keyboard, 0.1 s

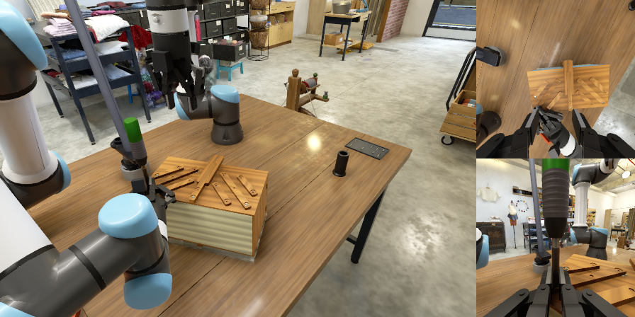R -236 429 513, -27 0 96, 96 0 27, 8. L -139 240 589, 0 100 0, 93 0 -36, 50. Camera 619, -1 57 82, 100 3 0

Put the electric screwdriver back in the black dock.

R> x3 L> a9 r4 s5 q2
